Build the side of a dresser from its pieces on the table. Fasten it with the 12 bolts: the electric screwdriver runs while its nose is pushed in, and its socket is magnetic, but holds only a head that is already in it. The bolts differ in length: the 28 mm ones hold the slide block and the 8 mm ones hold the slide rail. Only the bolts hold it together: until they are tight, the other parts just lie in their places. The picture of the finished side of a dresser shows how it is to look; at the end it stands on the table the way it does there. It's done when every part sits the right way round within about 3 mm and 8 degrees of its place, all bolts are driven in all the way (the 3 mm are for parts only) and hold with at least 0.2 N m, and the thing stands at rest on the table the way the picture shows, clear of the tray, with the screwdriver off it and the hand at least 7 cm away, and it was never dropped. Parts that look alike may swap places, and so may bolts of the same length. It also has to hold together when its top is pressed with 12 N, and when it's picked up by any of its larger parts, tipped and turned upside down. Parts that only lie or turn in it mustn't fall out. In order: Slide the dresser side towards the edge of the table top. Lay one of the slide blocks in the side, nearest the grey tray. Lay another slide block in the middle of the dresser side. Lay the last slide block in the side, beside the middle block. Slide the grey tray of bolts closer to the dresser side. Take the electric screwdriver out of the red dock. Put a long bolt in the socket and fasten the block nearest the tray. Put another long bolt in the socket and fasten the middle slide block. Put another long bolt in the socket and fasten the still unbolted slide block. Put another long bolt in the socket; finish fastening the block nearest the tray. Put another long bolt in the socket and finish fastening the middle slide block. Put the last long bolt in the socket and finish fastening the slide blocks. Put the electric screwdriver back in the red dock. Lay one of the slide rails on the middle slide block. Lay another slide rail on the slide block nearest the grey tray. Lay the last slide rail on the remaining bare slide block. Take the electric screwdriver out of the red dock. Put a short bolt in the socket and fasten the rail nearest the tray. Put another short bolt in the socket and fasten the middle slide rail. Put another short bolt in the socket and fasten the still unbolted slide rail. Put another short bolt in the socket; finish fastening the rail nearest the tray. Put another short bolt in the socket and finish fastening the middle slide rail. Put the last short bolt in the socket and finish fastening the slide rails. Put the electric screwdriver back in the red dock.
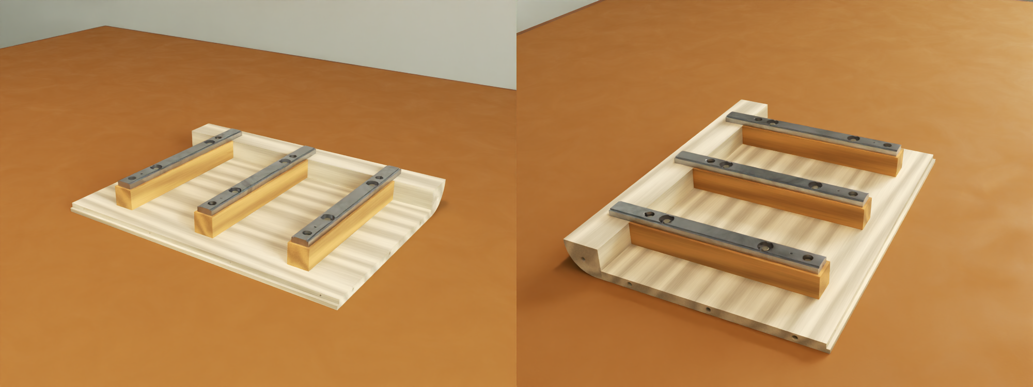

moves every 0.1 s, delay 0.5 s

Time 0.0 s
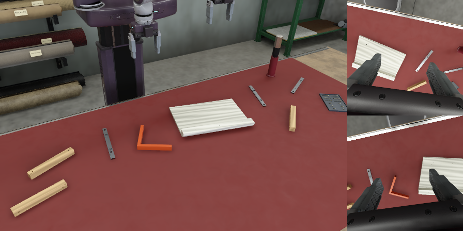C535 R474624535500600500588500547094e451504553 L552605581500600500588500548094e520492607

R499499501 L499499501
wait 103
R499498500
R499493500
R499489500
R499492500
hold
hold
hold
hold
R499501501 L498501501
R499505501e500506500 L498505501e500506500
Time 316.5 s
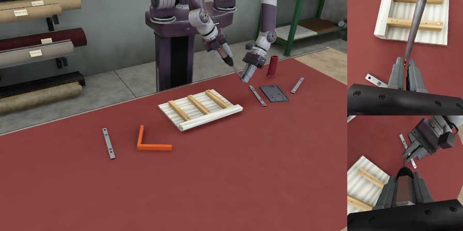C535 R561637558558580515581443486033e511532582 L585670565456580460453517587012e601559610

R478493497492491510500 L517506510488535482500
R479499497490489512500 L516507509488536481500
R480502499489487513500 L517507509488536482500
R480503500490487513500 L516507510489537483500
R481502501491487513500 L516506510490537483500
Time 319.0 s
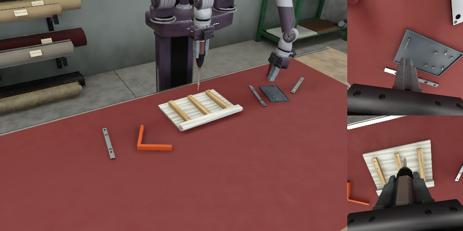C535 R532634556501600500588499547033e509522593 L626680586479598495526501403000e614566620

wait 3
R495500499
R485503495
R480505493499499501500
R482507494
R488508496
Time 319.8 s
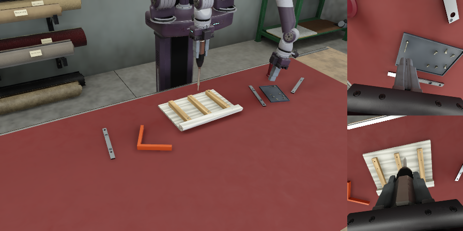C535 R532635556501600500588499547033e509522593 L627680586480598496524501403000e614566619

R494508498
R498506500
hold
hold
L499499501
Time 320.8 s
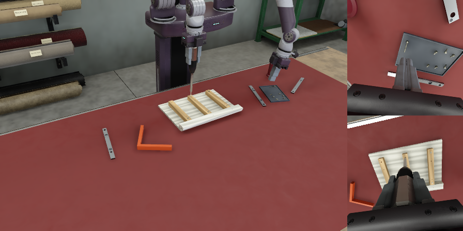C535 R524641552500600500588500548033e507525588 L626680586480598496524501403000e614566619

hold
R500499501
R499499501
R499500501
hold
R500499501
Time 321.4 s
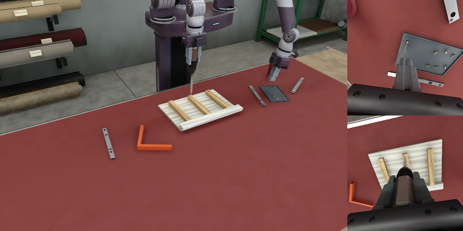C535 R524641552500600500588500548033e508525587 L626680586480598496524501403000e614566619

R500500501
hold
hold
hold
hold
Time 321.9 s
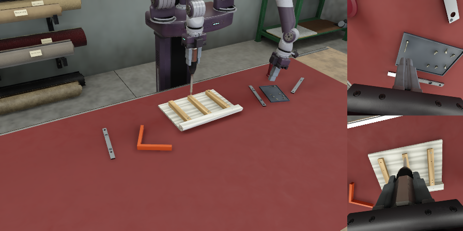C535 R524642552500600500588500548033e508526587 L626680586480598496524501403000e614566619

hold
R499499501
R499502501
R499503501
R499503501
R499504502
R499504502
R499503502
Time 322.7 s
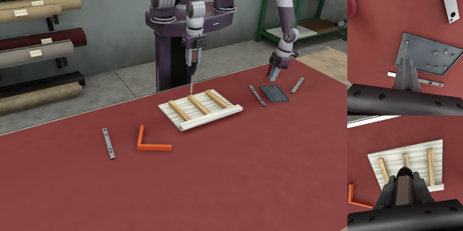C535 R524643552500600500588500548033e508526586 L626680586480598496524501403000e614566619

R499503502
R499504502
R499504502
hold
R499503501
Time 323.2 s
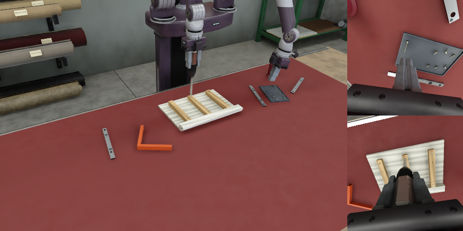C535 R524646553500600499588500548033e509528585 L626680586480598496524501403000e614566619

hold
hold
hold
hold
hold
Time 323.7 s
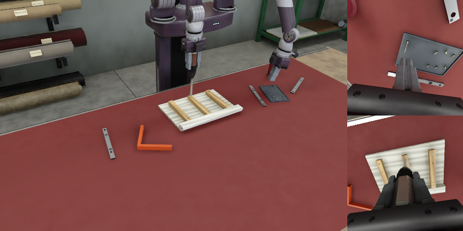C535 R524647553500600499588500548033e509529584 L626680586480598496524501403000e614566619

hold
hold
R499503502e499506501
Le502498498
Re500504499
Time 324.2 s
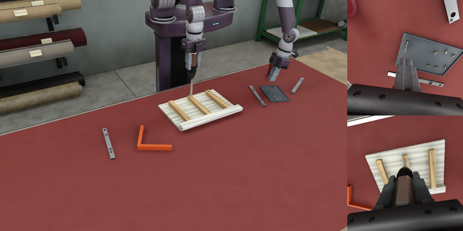C535 R524647553500600499588500548033e509529584 L626680586480598496524501403000e614566619

R498503501
hold
R498503502
R499503502
R499503502
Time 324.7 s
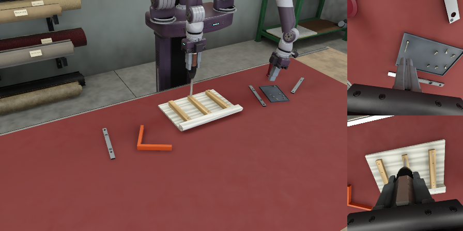C535 R524647553500600499588501548033e509529584 L627680586480598495524501403000e614566619

hold
hold
R498504502
hold
hold
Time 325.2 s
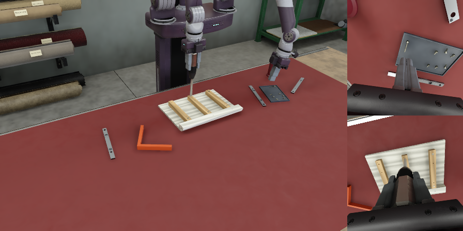C535 R524648553500600499588500548033e509530584 L626680586480598496524501403000e614566619

hold
hold
hold
R499504502
L501501502500500498500
